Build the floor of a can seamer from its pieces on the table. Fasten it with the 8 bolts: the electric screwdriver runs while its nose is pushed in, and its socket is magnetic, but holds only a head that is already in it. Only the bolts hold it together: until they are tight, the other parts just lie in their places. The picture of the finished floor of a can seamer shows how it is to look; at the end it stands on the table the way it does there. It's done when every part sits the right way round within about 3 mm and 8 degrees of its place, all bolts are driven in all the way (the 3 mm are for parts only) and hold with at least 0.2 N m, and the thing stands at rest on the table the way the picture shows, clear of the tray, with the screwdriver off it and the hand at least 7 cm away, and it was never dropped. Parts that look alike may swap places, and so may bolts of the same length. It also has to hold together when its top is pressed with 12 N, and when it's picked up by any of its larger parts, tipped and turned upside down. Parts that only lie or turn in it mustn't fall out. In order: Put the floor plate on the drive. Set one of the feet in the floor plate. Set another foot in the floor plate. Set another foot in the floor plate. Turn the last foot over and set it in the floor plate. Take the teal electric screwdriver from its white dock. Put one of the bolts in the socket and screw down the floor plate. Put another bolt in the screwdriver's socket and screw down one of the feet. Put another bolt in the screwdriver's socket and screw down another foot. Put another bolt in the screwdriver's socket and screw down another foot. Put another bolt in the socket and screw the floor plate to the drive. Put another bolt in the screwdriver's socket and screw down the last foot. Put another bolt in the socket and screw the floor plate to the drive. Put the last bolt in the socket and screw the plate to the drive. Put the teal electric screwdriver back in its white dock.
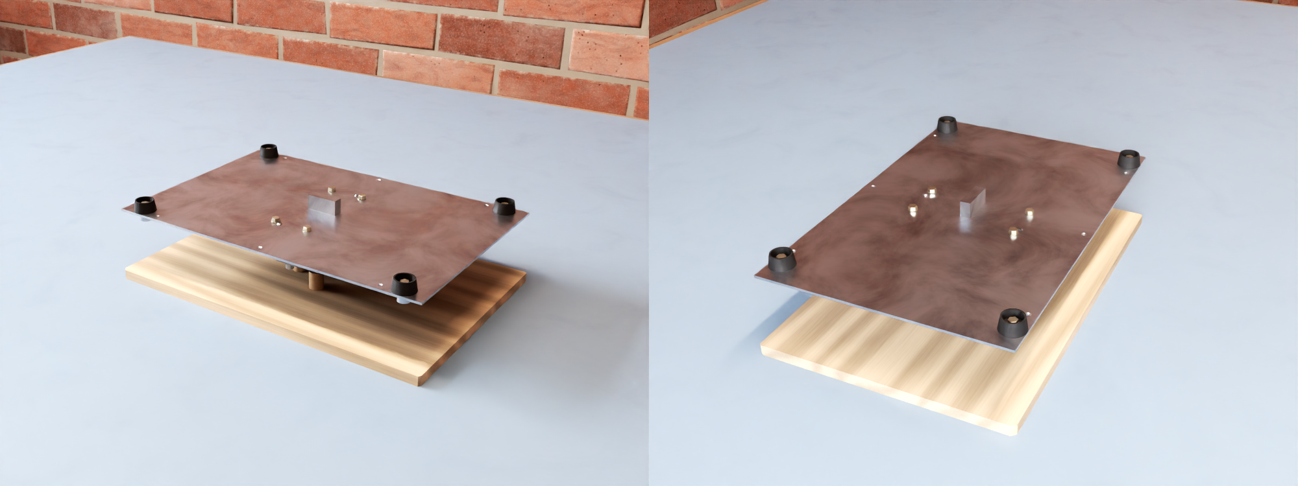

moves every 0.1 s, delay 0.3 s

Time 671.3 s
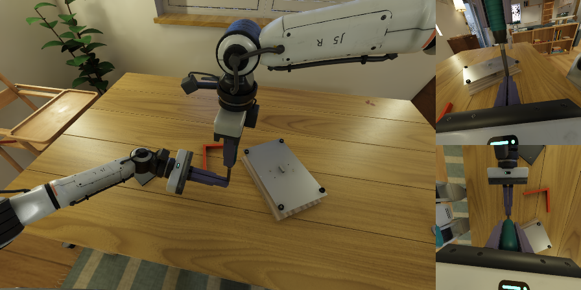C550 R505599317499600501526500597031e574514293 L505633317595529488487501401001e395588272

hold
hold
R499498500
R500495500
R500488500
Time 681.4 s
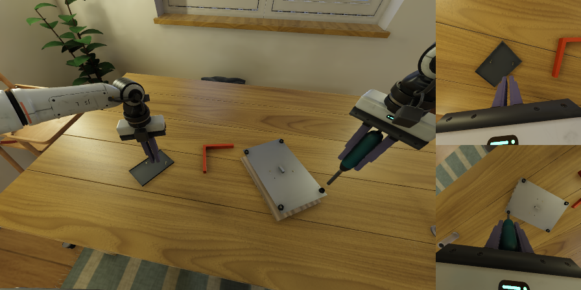C550 R582601316499600500439499579031e627531254 L441638343502600492598500521007e396548292

L491502505500481500500
L491503504500482500500
L491505505500482500500
L491508505500482500500
L491511505500483500500
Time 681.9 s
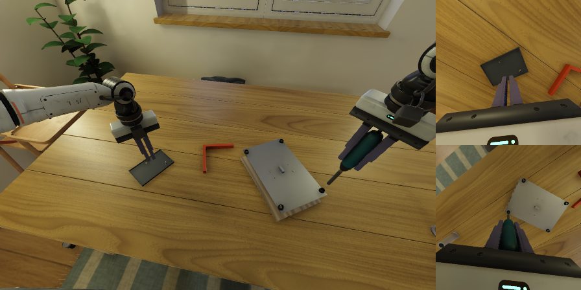C550 R582601316499600500438499579031e627530254 L436639346505600493584500554007e394548291

L494517503500488501500
L497519502500494501500
L499512501
L499503501501500500500
hold
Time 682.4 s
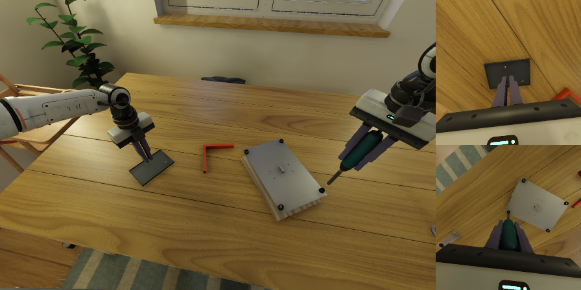C550 R582601316499600500438500579031e627530254 L432646348506600494565501576007e394552290

hold
hold
hold
hold
hold
hold
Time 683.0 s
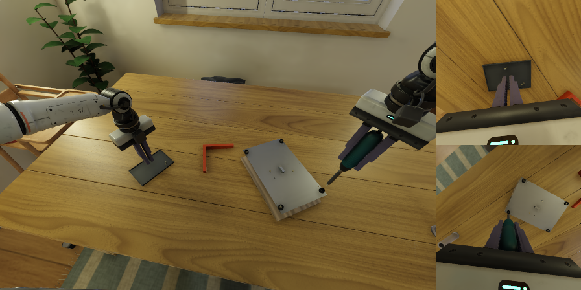C550 R582601316499600500438500579031e627530254 L431647349506600495565500576007e394553290

hold
hold
hold
hold
hold
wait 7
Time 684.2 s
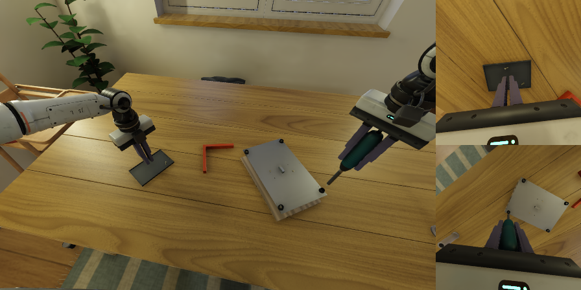C550 R582601316499600500438500579031e627530254 L431647349506600495565500576007e394553290

hold
hold
hold
hold
hold
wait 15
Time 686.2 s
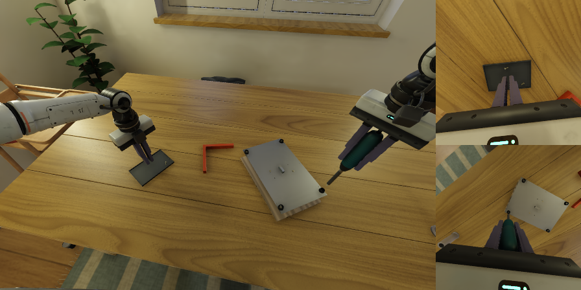C550 R582601316499600500438500579031e627530254 L431647349506600495565500576007e394553290

hold
hold
hold
hold
hold
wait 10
